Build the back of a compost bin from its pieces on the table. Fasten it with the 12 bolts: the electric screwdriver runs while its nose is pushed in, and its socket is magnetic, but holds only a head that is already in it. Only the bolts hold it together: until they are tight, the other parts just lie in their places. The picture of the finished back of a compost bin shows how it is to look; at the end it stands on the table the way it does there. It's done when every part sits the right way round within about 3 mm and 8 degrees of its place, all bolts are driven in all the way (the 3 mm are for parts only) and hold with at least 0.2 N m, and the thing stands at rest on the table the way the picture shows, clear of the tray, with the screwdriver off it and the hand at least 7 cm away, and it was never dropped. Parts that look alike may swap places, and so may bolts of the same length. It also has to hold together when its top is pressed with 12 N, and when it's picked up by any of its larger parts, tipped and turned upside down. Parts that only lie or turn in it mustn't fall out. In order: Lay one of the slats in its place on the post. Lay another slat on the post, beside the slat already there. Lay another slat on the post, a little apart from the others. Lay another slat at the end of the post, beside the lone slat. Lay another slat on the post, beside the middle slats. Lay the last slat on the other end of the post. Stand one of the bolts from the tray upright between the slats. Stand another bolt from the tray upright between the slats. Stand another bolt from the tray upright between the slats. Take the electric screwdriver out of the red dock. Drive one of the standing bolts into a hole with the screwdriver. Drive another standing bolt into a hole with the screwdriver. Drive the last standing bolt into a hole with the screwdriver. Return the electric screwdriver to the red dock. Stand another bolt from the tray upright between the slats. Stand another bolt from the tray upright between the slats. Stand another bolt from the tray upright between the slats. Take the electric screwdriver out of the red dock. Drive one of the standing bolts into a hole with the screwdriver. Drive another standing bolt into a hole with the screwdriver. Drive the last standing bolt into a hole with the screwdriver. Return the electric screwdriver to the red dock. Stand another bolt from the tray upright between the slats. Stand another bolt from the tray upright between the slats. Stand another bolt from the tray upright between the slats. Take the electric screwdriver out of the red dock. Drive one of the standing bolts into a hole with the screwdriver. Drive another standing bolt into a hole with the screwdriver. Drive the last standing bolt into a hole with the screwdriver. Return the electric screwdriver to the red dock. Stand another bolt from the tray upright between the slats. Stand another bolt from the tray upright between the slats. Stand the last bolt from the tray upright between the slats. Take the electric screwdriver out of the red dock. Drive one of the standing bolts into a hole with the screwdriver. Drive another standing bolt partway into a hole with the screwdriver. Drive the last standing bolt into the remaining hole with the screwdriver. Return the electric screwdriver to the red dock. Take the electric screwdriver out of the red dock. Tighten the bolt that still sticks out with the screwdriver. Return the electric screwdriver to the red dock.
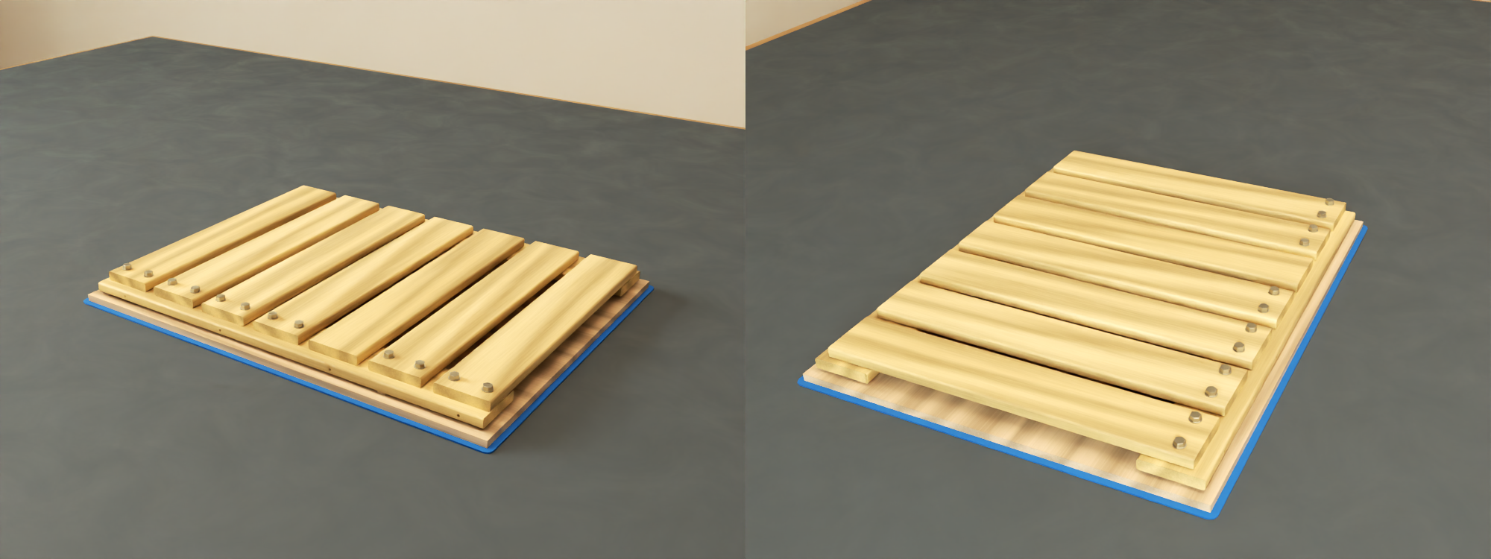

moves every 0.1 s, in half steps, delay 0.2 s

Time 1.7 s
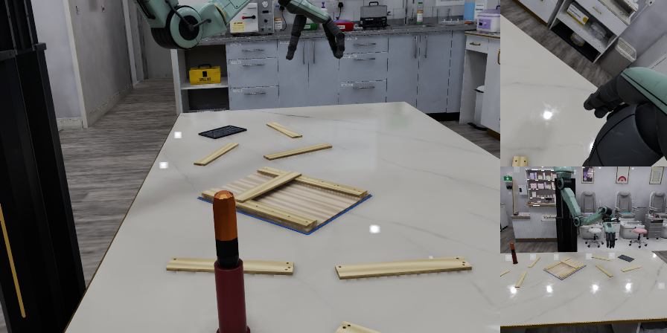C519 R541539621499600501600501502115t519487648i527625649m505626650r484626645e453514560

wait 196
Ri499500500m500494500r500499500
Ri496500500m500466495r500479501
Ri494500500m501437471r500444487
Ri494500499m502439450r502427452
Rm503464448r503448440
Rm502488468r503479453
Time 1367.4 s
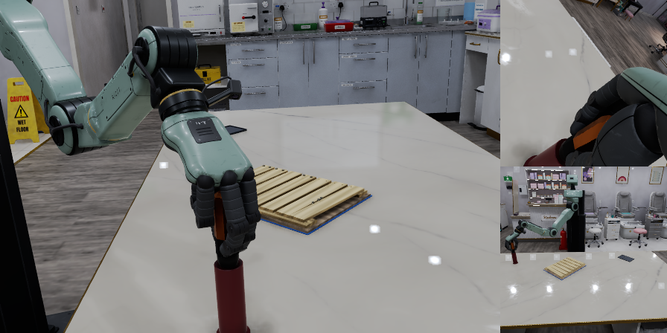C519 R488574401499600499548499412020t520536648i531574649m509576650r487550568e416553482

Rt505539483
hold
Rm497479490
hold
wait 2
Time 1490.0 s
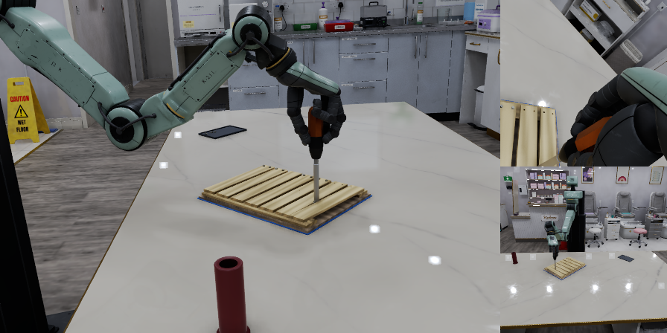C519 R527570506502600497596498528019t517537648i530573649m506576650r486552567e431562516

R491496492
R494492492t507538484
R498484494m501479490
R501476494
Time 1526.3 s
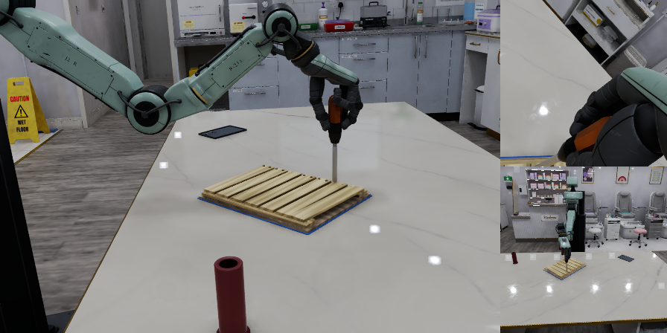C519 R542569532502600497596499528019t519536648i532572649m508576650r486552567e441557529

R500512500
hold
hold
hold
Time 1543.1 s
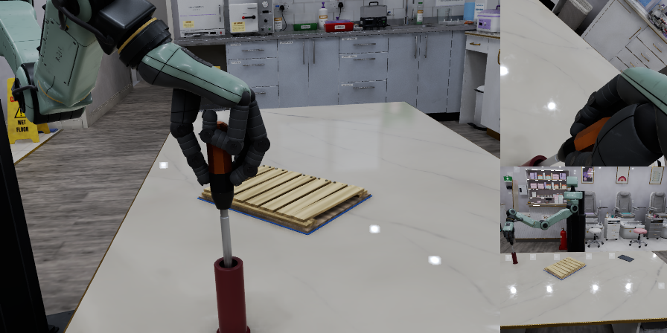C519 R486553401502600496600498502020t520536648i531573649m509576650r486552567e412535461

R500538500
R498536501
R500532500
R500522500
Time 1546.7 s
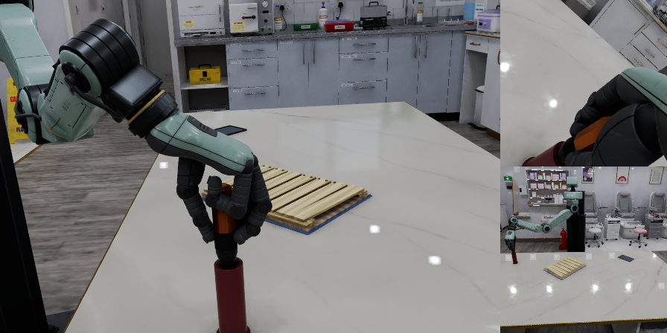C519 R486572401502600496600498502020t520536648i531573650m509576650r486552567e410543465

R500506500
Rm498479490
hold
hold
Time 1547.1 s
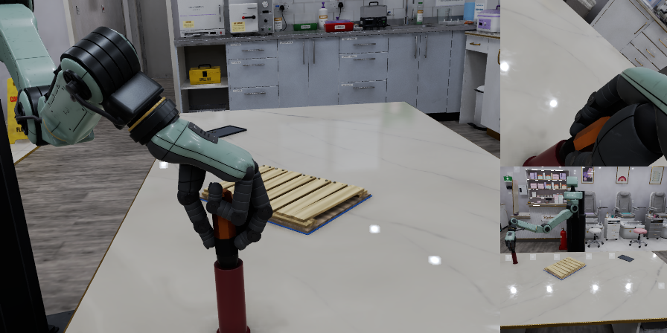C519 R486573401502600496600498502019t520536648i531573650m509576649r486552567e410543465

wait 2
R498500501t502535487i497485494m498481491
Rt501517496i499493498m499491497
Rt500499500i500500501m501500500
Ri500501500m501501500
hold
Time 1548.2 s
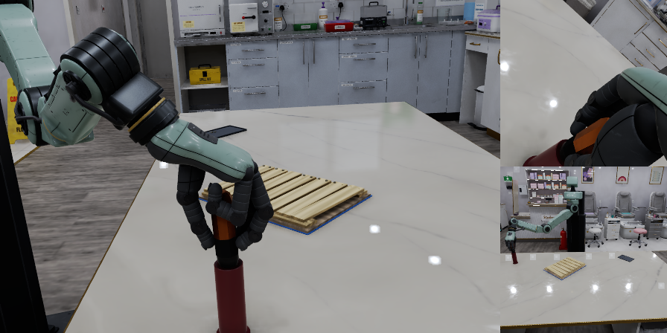C519 R486574401502600496600498502025t520533648i532575650m509579650r486552567e410544465

Rt500491500i499513500m499513500r501497508
Rt499491500i500511500m499511500r501498508
Rt499492500i500508500m499507500r500499506
Rm500502500
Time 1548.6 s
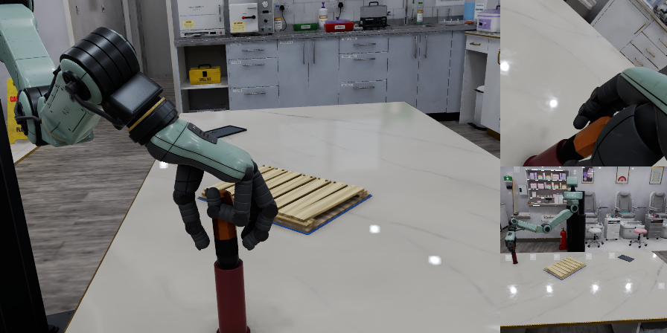C519 R486574401502600496600498502048t520524649i531589650m508592650r487549575e410544465

Rr500500502
Rr500500501
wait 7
R500492500
R500478500
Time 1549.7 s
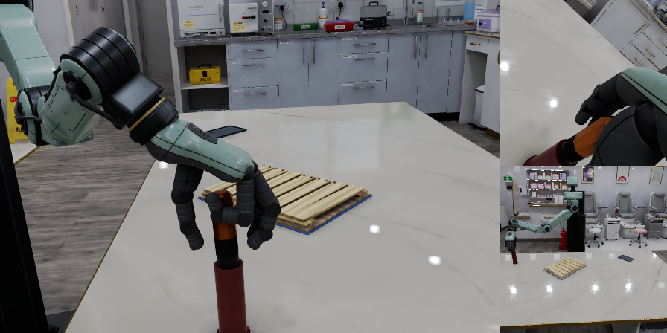C519 R486573401502600496600498502057t519518649i531594650m508594650r487548579e410544465

R500460500
R500446500
R498440501
R501438502
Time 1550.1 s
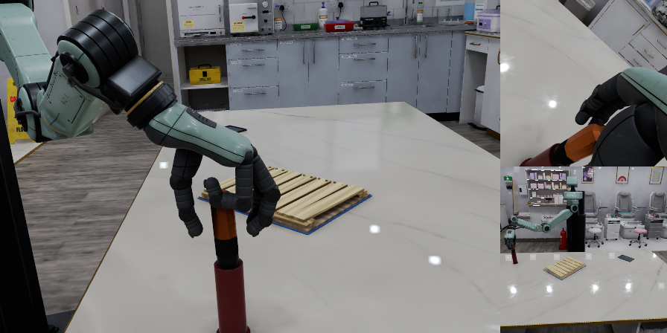C519 R486565401502600496600498502057t519518649i531594650m508594650r487548579e411540464

R501440502
R500440500
R499446498
R499458498
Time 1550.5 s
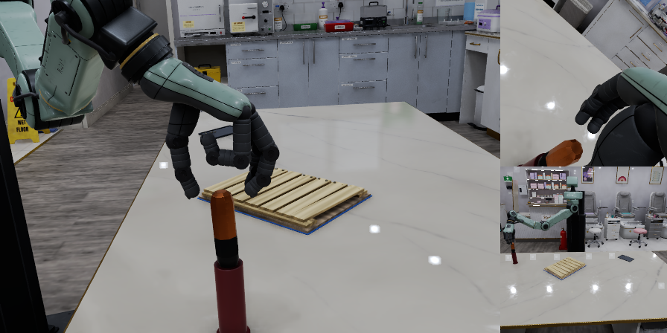C519 R486552401502600496600498502057t519518649i531594650m508594650r487548579e413534461

R500474500
R500488500
hold
hold
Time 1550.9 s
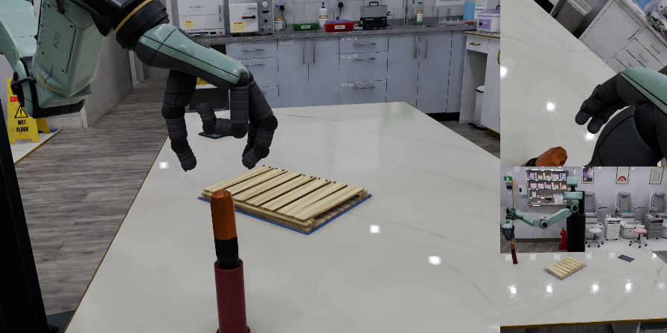C519 R486545401502600496600498502057t519518649i531594650m508594650r487548579e414530460

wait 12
Ri500502500m500499500
Rt500493501i497509502m499489496
Rt500482502i494520502m498470477
Rt501475500i493522500m499462454
Rt501476498i493521497m501473449
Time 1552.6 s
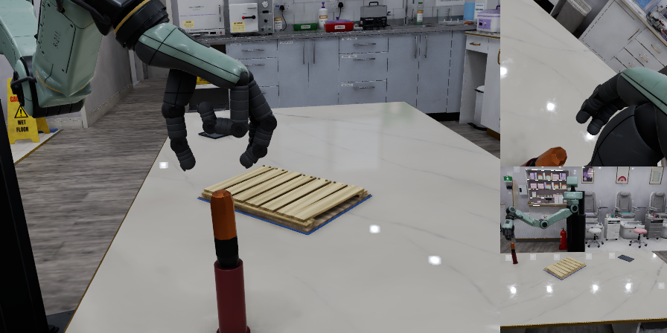C519 R486545401502600496600498502062t519511650i528604652m507580643r487548579e413530460

Ri494512496m502489465
Rt500493498i496506498m501499486
Rm500499495
hold
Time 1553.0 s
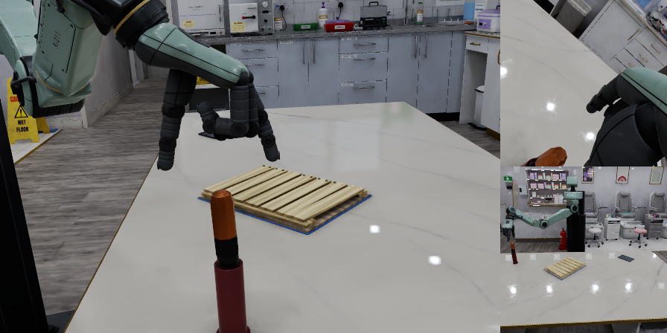C519 R486545401502600496600498502082t520488648i520625648m508553592r487548579e413530460

hold
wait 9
Rt500508501i500497501
Rt500510501i500496501
Rt500509501i500496501
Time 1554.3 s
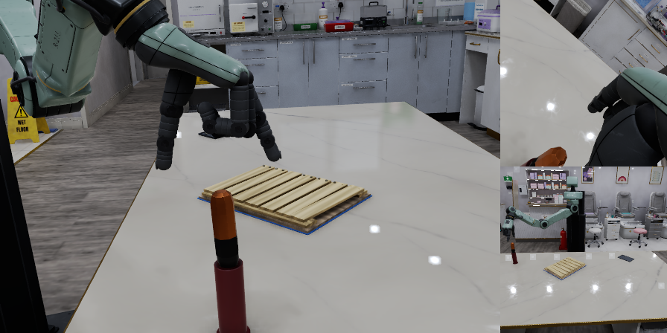C519 R486545401502600496600498502080t520489648i519624649m508552590r487548579e413530460

Rt500507501i500496501
Rt500506500i500494500
Rt500505500
Rt500504500i500496500
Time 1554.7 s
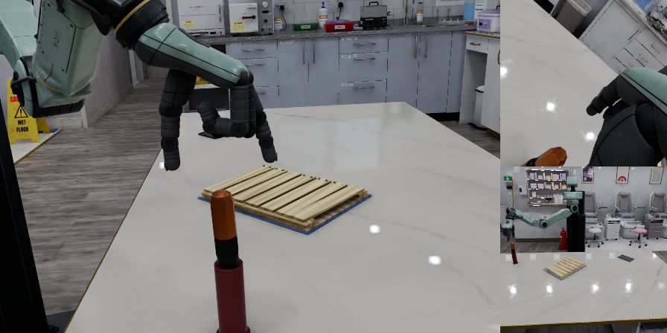C519 R486545401502600496600498502066t520500649i520618650m508552590r487548579e413530460

Rt500505500i500495500
Rt500505500i500495500
Rt500504500i500495500
Rt500504500i500495500
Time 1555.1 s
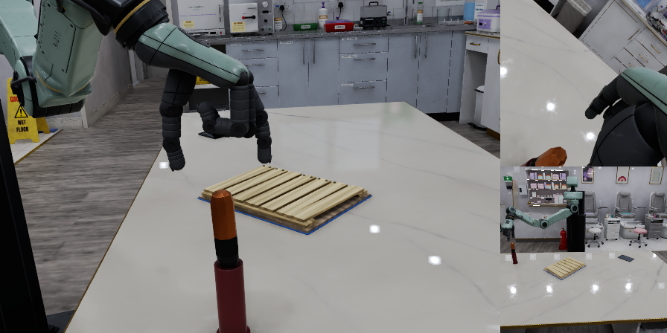C519 R486545401502600496600498502056t520506649i520610650m508552590r487548579e413530460

Rt500504499i500495500
Rt500504498i500495500
Rt500504495i500495499
Rt500505493i500495497
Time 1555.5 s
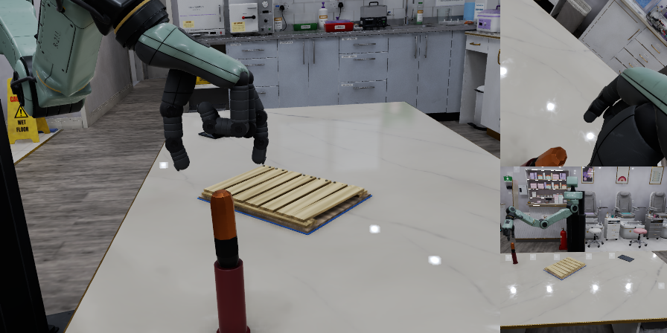C519 R486545401502600496600498502048t520511648i520604650m508552590r487548579e413530460

Rt500503494i500494493
Rt500502495i500495491
Rt500504492i500496492
Rt501506490i501496492
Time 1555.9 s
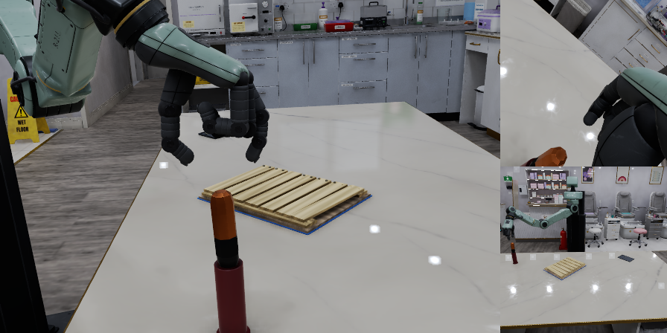C519 R486545401502600496600498502039t520516641i520596643m508552590r487548579e413530460

Rt501506490i501496492
Rt502505494i502496492
Rt501504497i501496495
Ri501496498
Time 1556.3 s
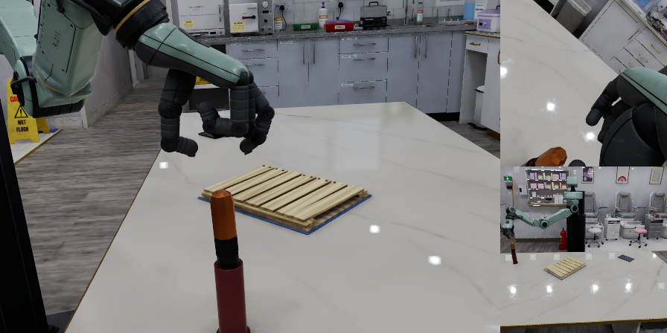C519 R486545401502600496600498502029t522523629i521591632m508552590r487548579e413530460

Ri500496500
Rt500501500i501495500
Rt500503500i500495500
Rt500505500i501495500
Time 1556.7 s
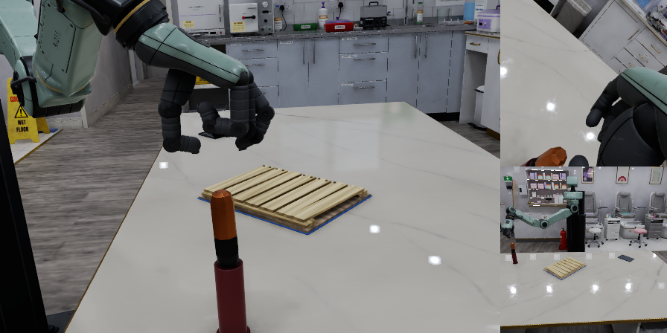C519 R486545401502600496600498502024t522526628i522585631m508552590r487548579e413530460

Ri500495500
Rt500503500i500495500
Rt500502500i500495500
Rt500502500i501495500
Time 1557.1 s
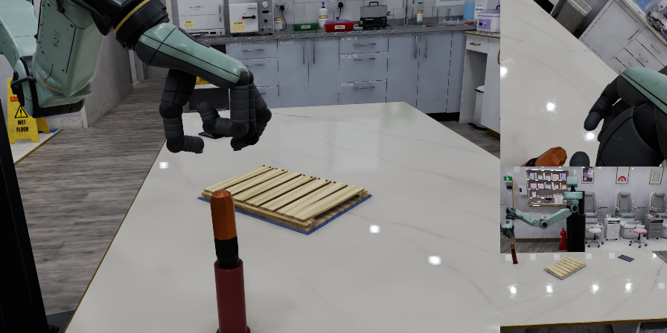C519 R486545401502600496600498502016t522530628i523579631m508552590r487548579e413530460

Rt500503500i501495500
Rt500504500i501495500
Rt500504500i500495500
Rt500504500i500495500
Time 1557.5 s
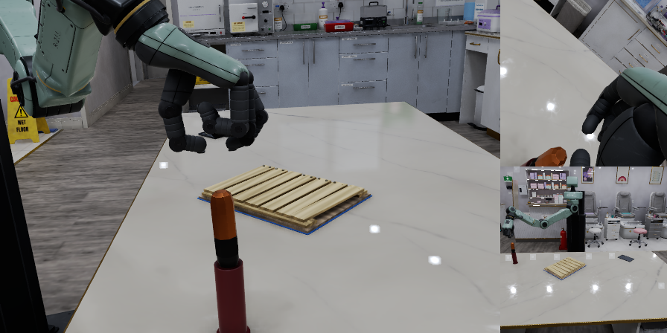C519 R486545401502600496600498502010t522534629i524573631m508552590r487548579e413530460

Rt500504500
Rt500504500
hold
Rt500504500
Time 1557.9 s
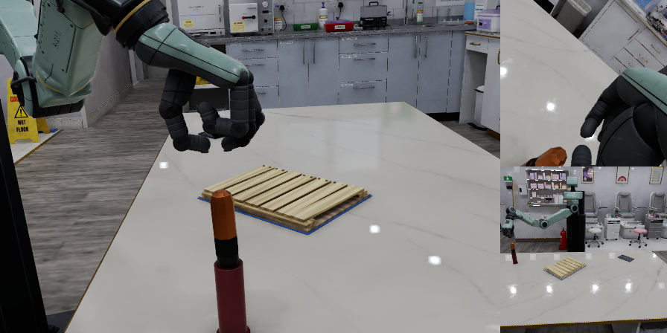C519 R486545401502600496600498502003t522539629i524569631m508552590r487548579e413530460

Rt500504500
Rt500504500
Rt500502499i501496499m500501499
Rt500505497i501493497m500500497r500500497
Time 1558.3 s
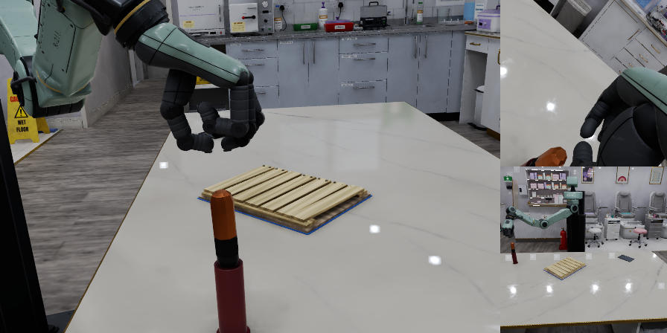C519 R486545401502600496600498502000t522543629i524569631m508552590r487548579e413530460

Rt500501500i500501500m500501500r500500501
Ri500503501m500500501r500500501
hold
hold
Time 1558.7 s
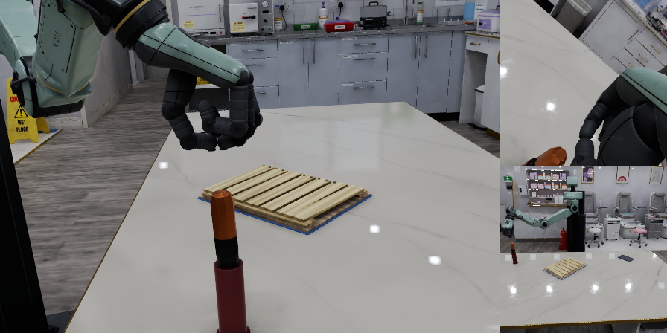C519 R486545401502600496600498502000t522545628i525567630m508553589r487548579e413530460

hold
Ri499500500
R504502512
R509506531500498500500
R516512553500496500500
R524518577503494500500
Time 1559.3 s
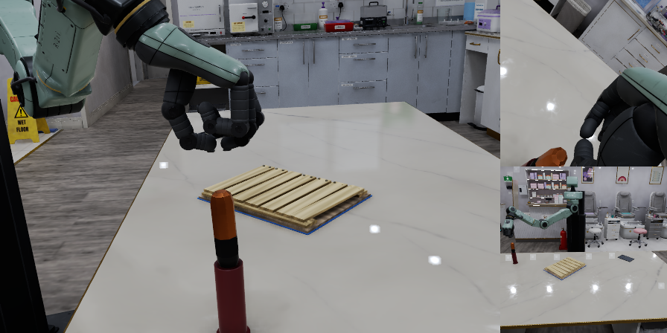C519 R487546403502600496600498502000t522545629i524568631m508552589r487549580e414533461

R528520589503494500500
R529518594503494500500
R527518595503494500500
R527522595503492500500
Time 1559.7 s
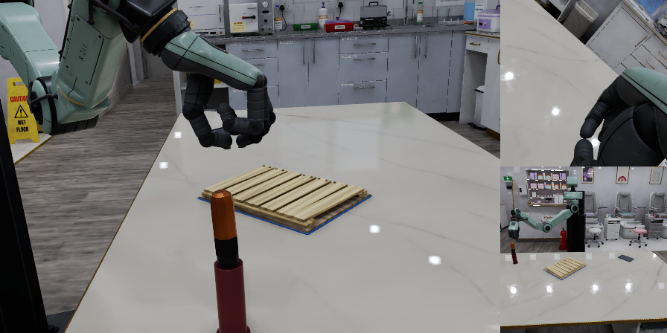C519 R492550420502600497600498506000t522545629i524568631m508552589r487549580e417544470

R529524594503492500500
R529522594504494502500
R526520593504494502500
R521518594503492500500
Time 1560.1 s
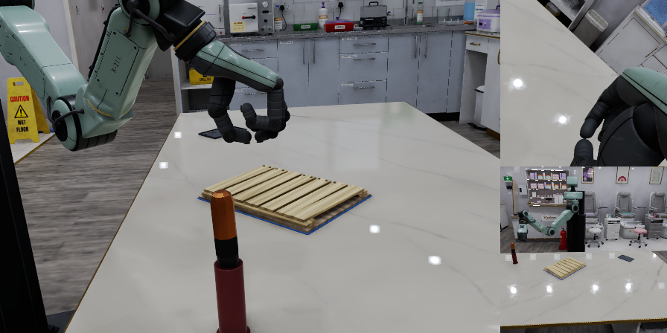C519 R498554441502600498599498511000t522545629i524568631m508552589r487549580e421553482

R518518597503492500500
R515520596503494500500
R514520598503494500500
R511520597503494500500
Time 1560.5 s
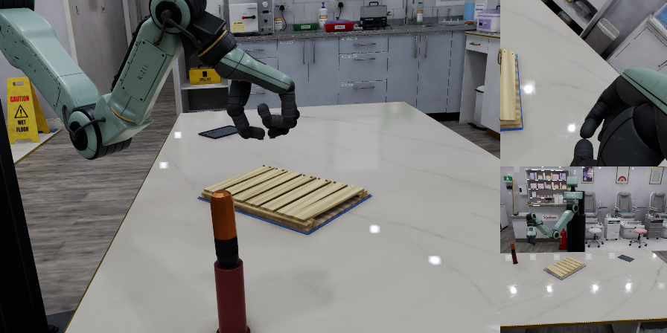C519 R503559463502600500599498516000t522545629i524568631m508552589r487549580e423560493

R508522600503492500500
R507522598504492502500
R505520596504494502500
R504520598503494500500
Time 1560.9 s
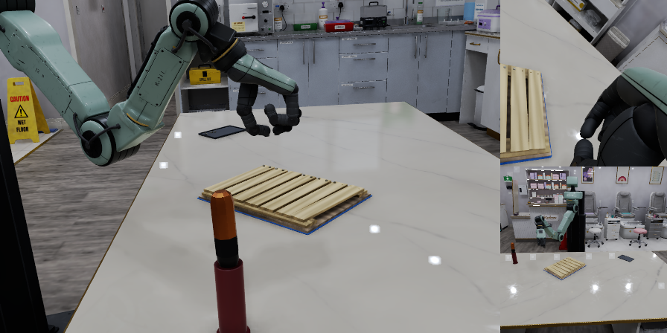C519 R505563485502600501598498521000t522545629i524568631m508552589r487549580e423567505

R503522600503494500500
R503522600503494500500
R504520598503492500500
R503520596503492500500
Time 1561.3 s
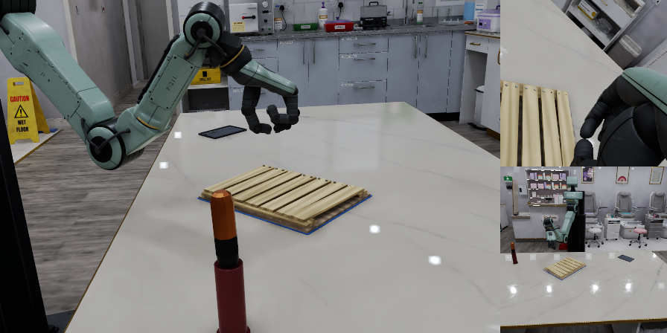C519 R506568507501600503597498525000t522545629i524568631m508552589r487549580e421572516

R500518596503494500500
R497518595503494500500
R495516596503494500500
R494518595503494500500
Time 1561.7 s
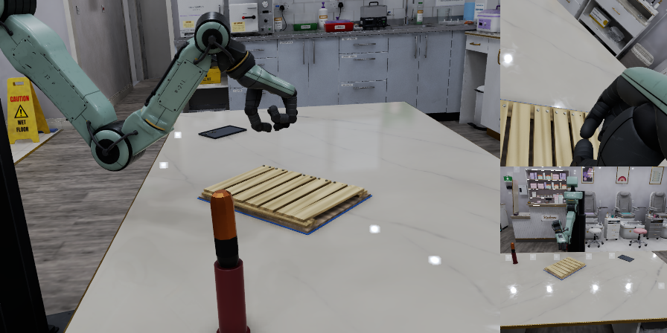C519 R507572529500600505595498530000t522545629i524568631m508552589r487549580e419576527

R493520596503492500500
R488522597503492500500
R484522595503494500500
R481522595503494500500
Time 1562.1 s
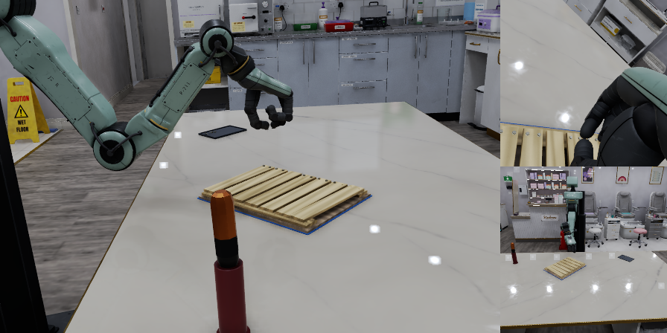C519 R505577550499600506594498535000t522545629i524568631m508552589r487549580e416579537

R480520596503494500500
R477518595503494500500
R474518595503492500500
R475520592503492500500
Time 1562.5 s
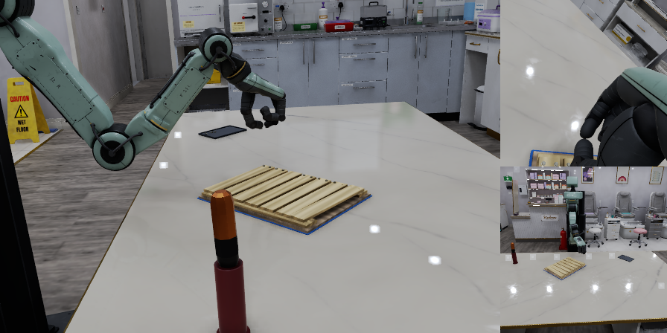C519 R501581572499600507592499539000t522545629i524568631m508552589r487549580e411582545

R474522595503494500500
R475522597503494500500
R475520599503494500500
R475520597503494500500
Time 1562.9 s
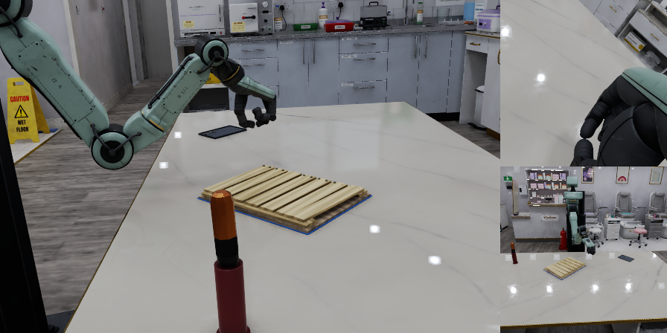C519 R495586593498600508590498544000t522545629i524568631m508552589r487549580e407583553

R473520593503492500500
R472518592503492500500
R469518591504494499500
R466520591503494500500
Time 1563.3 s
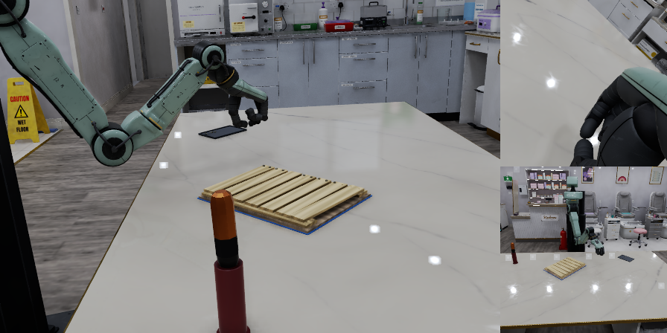C519 R490591615496599509587499549000t522545629i524568631m508552589r487549580e404583561

R463520591503494500500
R462518592503494500500
R461522590503492500500
R459522589503492500500
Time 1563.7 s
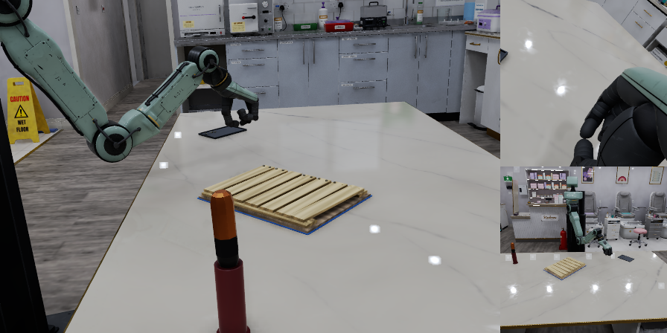C519 R482595635495599511585498553000t522545629i524568631m508552589r487549580e401583568

R457522588503494500500
R454520585503494500500
R453520584504492502500
R454520585506492501500
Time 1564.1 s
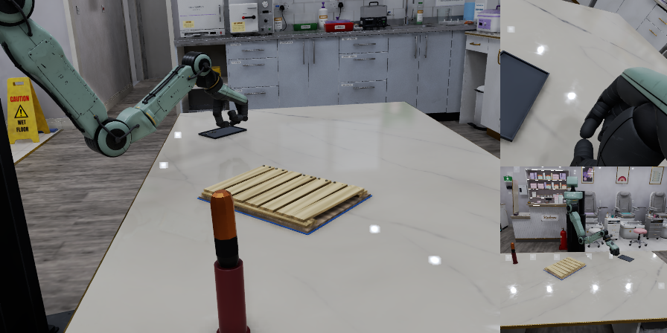C519 R473600656494599511582498557000t522545629i524568631m508552589r487549580e398581575

R458520580503494500500
R460518570503494500500
R470518553
R485520529
